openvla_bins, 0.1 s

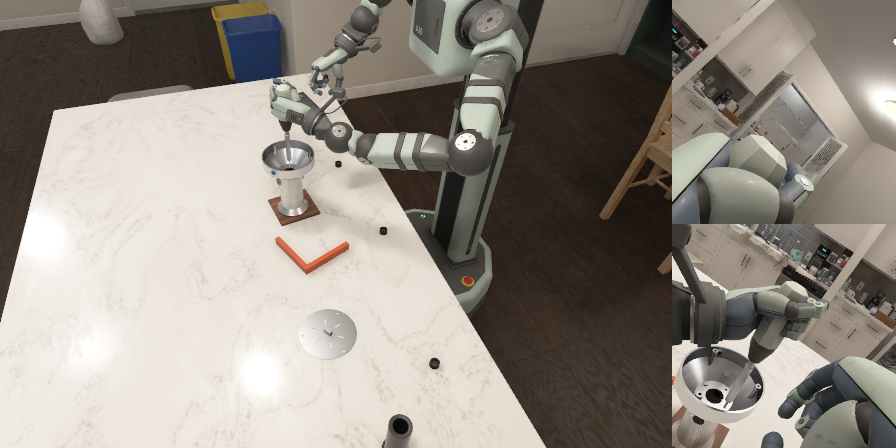R -27 -318 1147, -5 92 40, -95 9 -31, 6, tips 14 26 90, 15 53 92, 5 36 62, -8 34 55. L -137 -327 1081, -34 -79 50, 91 -15 38, 0, tips 31 -51 88, 17 -30 65, 5 -27 62, -7 -24 58. Base. Camera 1613, -1 -71 -70

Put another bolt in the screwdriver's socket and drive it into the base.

128 128 128 128 128 128 19 128 128 128 128 128 128 128 128 128 128 128 128 128 129 129 128 128 128 0 128 128 128 128 128 128 128 128 128 128 128 128 128 128 128
